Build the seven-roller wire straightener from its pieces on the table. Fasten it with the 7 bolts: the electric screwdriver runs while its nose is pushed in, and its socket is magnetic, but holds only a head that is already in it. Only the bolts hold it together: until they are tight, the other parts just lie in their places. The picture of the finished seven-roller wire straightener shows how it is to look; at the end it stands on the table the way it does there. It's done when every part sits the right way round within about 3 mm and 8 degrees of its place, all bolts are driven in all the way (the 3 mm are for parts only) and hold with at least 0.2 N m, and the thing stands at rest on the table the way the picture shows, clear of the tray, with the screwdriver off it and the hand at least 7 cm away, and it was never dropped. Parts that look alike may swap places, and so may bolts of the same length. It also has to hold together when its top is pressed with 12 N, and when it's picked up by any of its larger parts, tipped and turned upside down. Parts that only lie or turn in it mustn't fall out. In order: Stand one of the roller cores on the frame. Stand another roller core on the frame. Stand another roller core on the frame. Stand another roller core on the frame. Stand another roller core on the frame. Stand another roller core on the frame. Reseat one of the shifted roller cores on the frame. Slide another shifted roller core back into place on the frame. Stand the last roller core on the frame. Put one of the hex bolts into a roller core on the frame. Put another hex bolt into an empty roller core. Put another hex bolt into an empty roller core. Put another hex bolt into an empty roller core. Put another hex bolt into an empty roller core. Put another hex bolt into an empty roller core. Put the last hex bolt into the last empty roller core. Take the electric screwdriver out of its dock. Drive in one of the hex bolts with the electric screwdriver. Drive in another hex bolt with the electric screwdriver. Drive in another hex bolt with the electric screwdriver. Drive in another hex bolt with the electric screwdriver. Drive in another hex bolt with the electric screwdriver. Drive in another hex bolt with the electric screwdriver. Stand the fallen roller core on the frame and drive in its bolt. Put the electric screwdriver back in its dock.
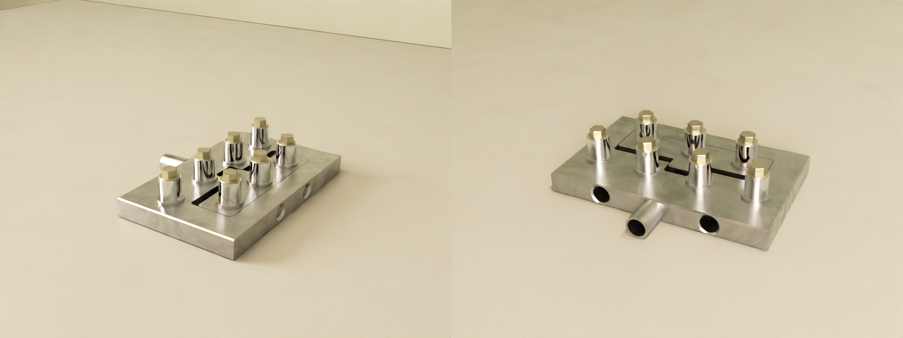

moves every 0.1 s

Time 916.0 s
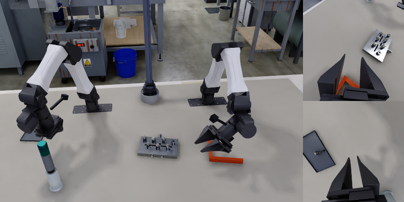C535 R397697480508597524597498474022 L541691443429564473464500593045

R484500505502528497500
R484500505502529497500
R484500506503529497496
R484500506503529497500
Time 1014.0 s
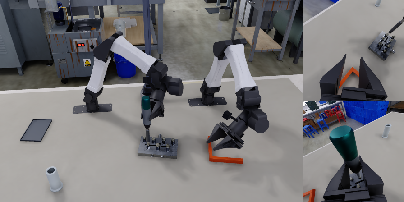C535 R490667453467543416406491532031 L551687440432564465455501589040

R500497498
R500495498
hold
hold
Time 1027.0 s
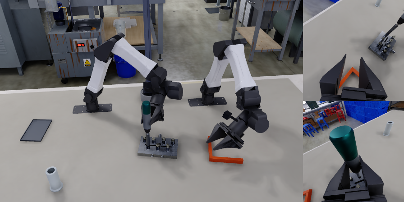C535 R490673453467545417406490532031 L551686440432564465455501589040

hold
R501520504510499501500
hold
hold
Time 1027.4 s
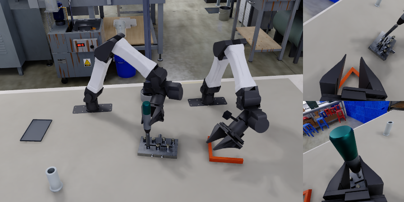C535 R490673453467545417406490532031 L551686440432564465455501589040

R500519504510499500500
hold
R500520504
hold
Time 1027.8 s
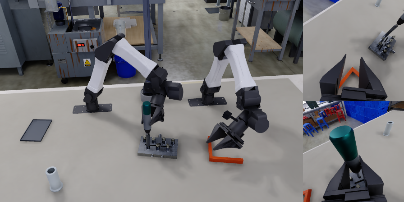C535 R490673453467545417406489532031 L551686440432564465455501589040

hold
hold
R501520504
hold
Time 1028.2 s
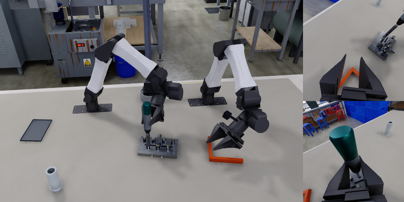C535 R490673452467545417406489532031 L551686440432564465455501589040

hold
R500520504
hold
R500521505
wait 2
R500521504
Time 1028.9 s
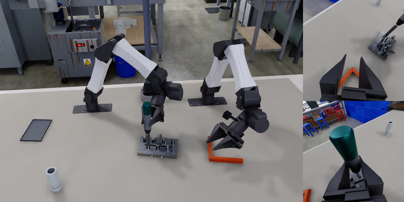C535 R490674453467545417406489531031 L551686440432564465455501589040

hold
hold
hold
R500522504
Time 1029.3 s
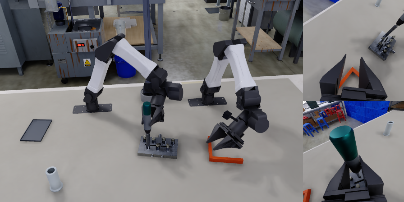C535 R490674453467545417406489532031 L551686440432564465455501589040

hold
hold
hold
R501522504
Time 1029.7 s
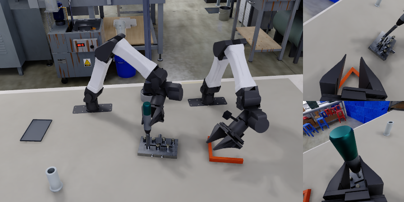C535 R490674453467545417406489532031 L551686440432564465455501589040

hold
hold
R500522504
R500522504511499499500
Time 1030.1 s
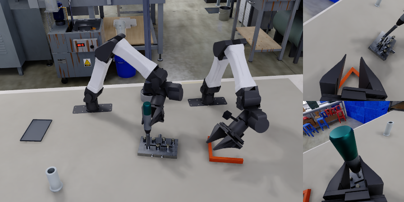C535 R490674453467544417406489532031 L551686440432564465455501589040

hold
hold
hold
hold
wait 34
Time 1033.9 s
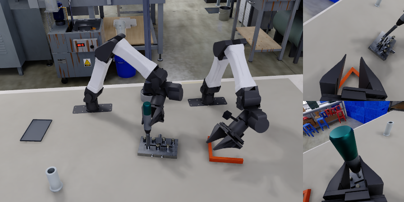C535 R490674453467544417406489532031 L551686440432564465455501589040

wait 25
R500520504510499499500
R500518503509499499500
R500515503508499500500
R500511502506500500500
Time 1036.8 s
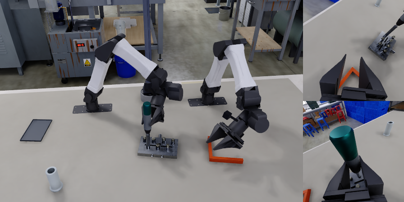C535 R490674453467544416406489531031 L551686440432564465455501589040

R500507501504500500500
R499503501502500500500
R499501500500500500500
R498497500499501500500
R498493499497501501500
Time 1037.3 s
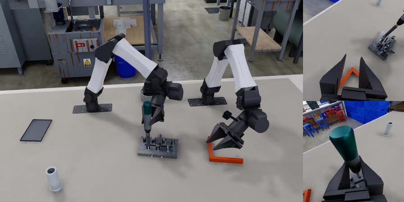C535 R491673453467543416406489532031 L551686440432564465455501589040

R497489499496501501500
R497485498
R497481498495501501500
R497476498
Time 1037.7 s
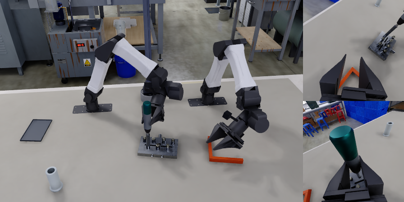C535 R491672452467544416406490532031 L551686440432564465455501589040

R497472499
R497469499
R501472498
R507476497
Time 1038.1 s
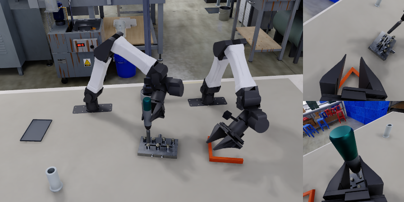C535 R491667452468544416405491531031 L551686440432564465455501589040

R515480496494501502500
R522486494494500502500
R522490494
R517493496493500502500
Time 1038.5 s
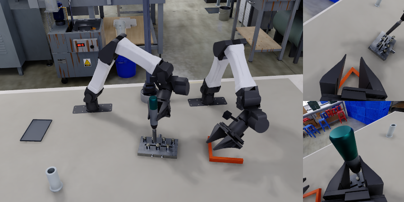C535 R498665450469543415405492531031 L551686440432564465455501589040

R510493497
R504493498
hold
hold
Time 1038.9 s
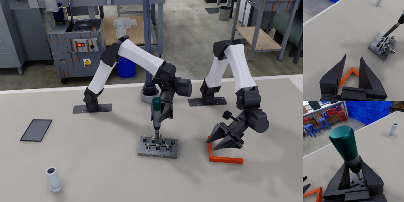C535 R500666450469543415405491530031 L551686440432564465455501589040

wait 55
R499489499
R499490499
R500492500
R500493501
R500494501
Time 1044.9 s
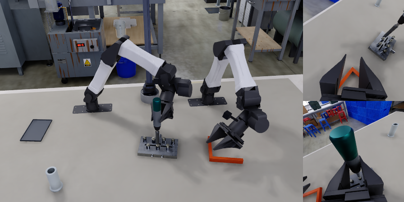C535 R501667450469543415405491530031 L551686440432564465455501589040

R500494501
hold
hold
hold
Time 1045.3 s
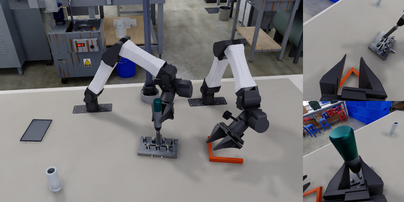C535 R501668451469543415405492530031 L551686440432564465455501589040

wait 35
R498491499
hold
R498493499
R499494500
R499496500495501502500
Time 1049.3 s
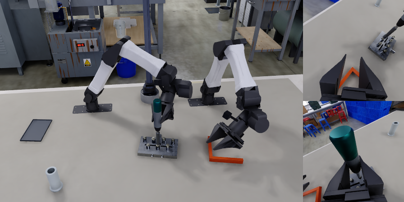C535 R501669451469543415405491530031 L551686440432564465455501589040

R500497499
R499498499496501501500
R499500500498501501500
hold
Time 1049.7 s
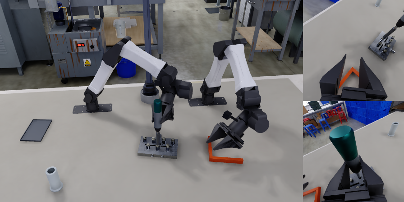C535 R501669451468542415405490531031 L551686440432564465455501589040

R499499501
R499498501
R499497501
R499497501499500500500
R499498501500500500500
R499504502503499500500
R500511504506499500500
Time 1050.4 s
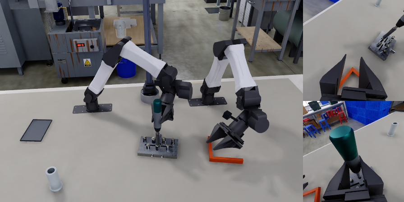C535 R500669451468542415405491531031 L551686440432564465455501589040

R501517505509499500500
R502522506512498500500
R502524506
R502523505
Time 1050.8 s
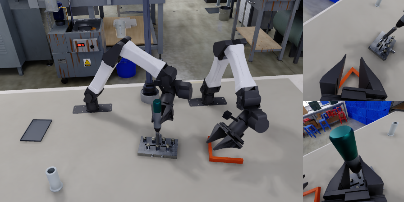C535 R500670452468543415405490531031 L551686440432564465455501589040

hold
R502520504
hold
R502516503
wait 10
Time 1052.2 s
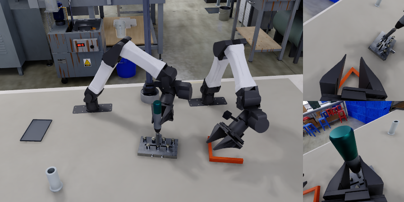C535 R501671452468544416405490530031 L551686440432564465455501589040

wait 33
R502517504
R502518504509499501500
R502519504
R502520504
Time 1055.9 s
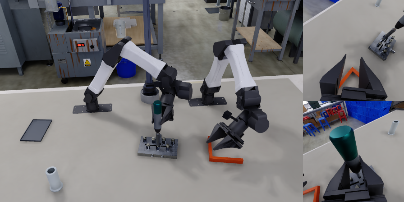C535 R501671452468544416405490530031 L551686440432564465455501589040

R502520504
R501520504
R501520504510499500500
hold
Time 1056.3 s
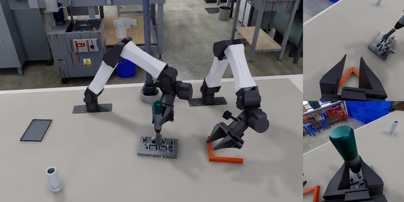C535 R501672452468544416405489530031 L551686440432564465455501589040

R501520504
R501521504
hold
hold
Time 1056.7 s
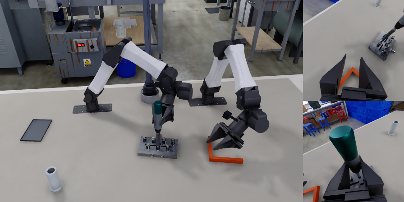C535 R501672452468544416405489530031 L551686440432564465455501589040

R501521504
hold
R502521504
R502521504
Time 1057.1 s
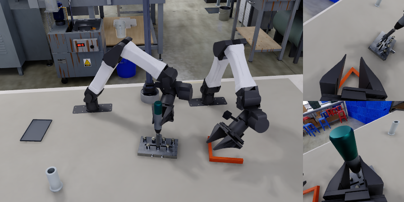C535 R501672452468544416405489530031 L551686440432564465455501589040

hold
R501521504
hold
hold
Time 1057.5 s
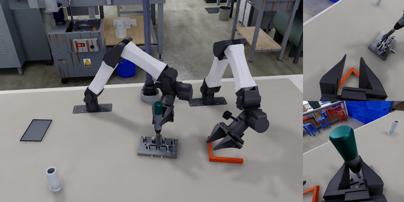C535 R501673452468544416405489530031 L551686440432564465455501589040

R501521504
hold
hold
R501521504
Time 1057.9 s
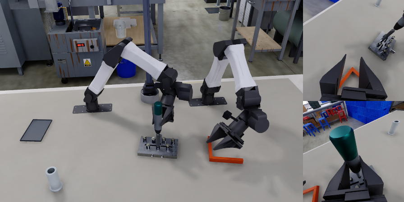C535 R501673452468544416405489530031 L551686440432564465455501589040

hold
hold
R501521504
hold
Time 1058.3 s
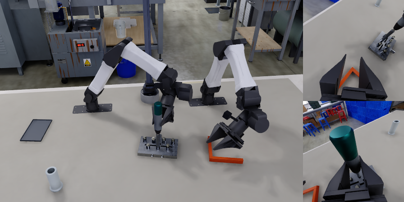C535 R501673452468544416405489530031 L551686440432564465455501589040

hold
R501521505
hold
R501521504
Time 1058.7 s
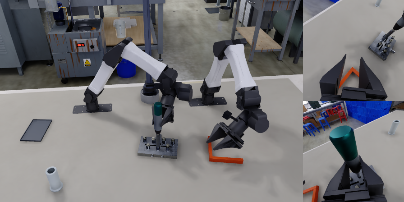C535 R501673452468544416405489530031 L551686440432564465455501589040

R501521504
hold
R501522504
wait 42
R501521505
hold
hold
hold
hold
hold
hold
hold
hold
hold
hold
R501520504
R501518503509499500500
R500514503507499500500
R500510502505500500500
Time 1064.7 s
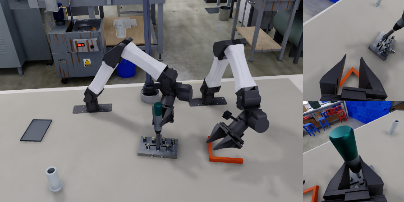C535 R501673452468544416405489530031 L551686440432564465455501589040

R500505501503500500500
R500501501501500500500
R499498500500500500500
R499494499498500501500
R499490499496501501500
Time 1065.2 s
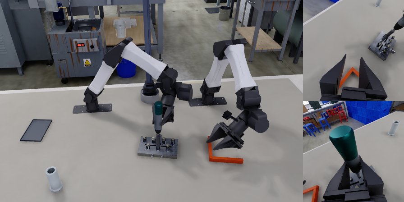C535 R501672451468542415405489530031 L551686440432564465455501589040

R499485499495501501500
R499481499
R498475499
R498472499
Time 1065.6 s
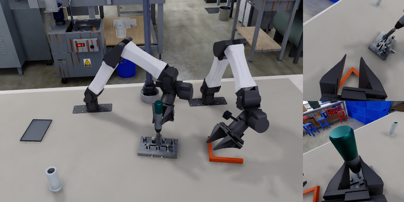C535 R501670451468543415405489530031 L551686440432564465455501589040

R499472499494501501500
R502473498494500501500
R509475497494499501500
R519479495494498500500
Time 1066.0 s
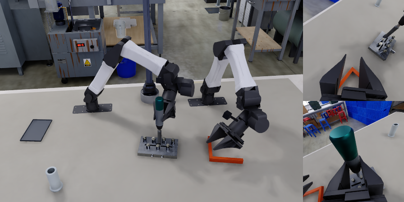C535 R503665451469543415405492530031 L551686440432564465455501589040

R525485495494497501500
R524492495495497502500
R517495496
R510494497
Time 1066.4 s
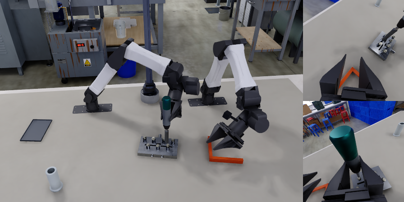C535 R510665450472542414404492527031 L551686440432564465455501589040

hold
R502492498
R501491499495500501500
hold
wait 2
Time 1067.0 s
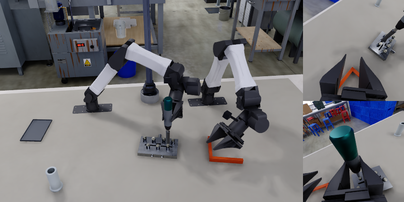C535 R511665450472542414404492527031 L551686440432564465455501589040

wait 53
R499492499
R500493500
R500495501
R501497502
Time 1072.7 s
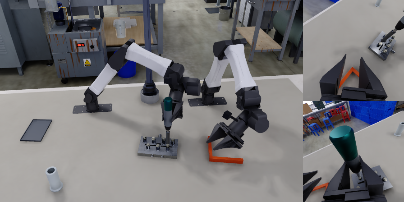C535 R511666450473542414404491526031 L551686440432564465455501589040

R500498502
R500498501
hold
R500495499494501500500
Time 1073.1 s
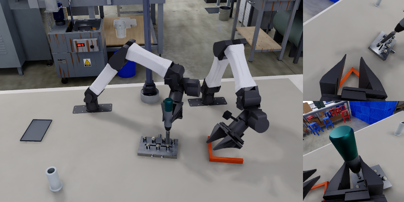C535 R511668451472542414404491526031 L551686440432564465455501589040

hold
hold
hold
hold
R499491499
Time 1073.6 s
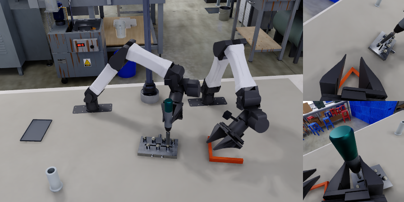C535 R511668451473542414404491526031 L551686440432564465455501589040

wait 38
R499490498
R499489497
hold
R498488496
R499489497
hold
R500491498
R500493499
R500495499495501501500
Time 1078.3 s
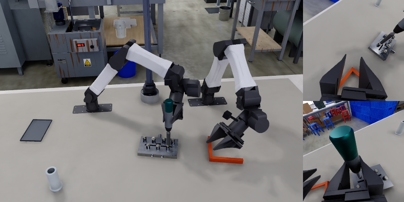C535 R511668450473542414404492526031 L551686440432564465455501589040

R500498499497500501500
R500499499498500501500
R500500499499500501500
hold
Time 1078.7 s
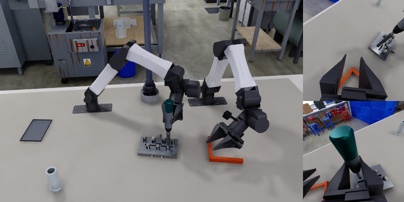C535 R511669450472542414404491526031 L551686440432564465455501589040

R499499499
R499498499
R499498499500500500500
R499501500502500500500
R499507501505499500500
R499514502508499500500
R500522504512498500500
R501525504513498500500
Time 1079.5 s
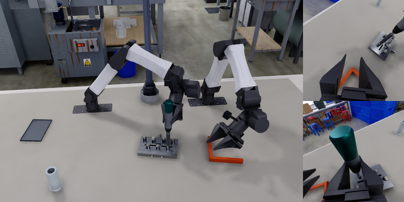C535 R511670450472543414404491527031 L551686440432564465455501589040

hold
R502522504
R502521504511498501500
R502520503510498501500
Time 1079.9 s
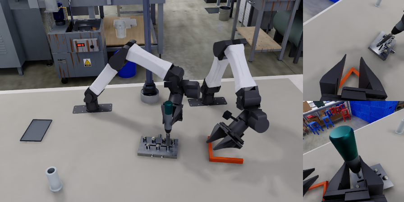C535 R511671450473545415404491526031 L551686440432564465455501589040

hold
R501517503
hold
hold
hold
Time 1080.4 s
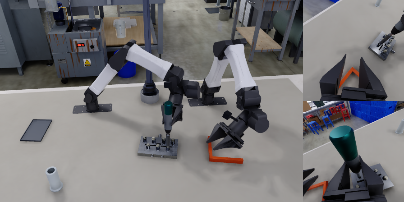C535 R511671450473545415404490526031 L551686440432564465455501589040

hold
hold
hold
hold
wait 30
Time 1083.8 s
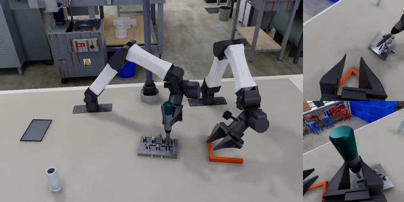C535 R511671450473545415404490526031 L551686440432564465455501589040

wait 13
R501518503
hold
R501519503
R502520504509498502500
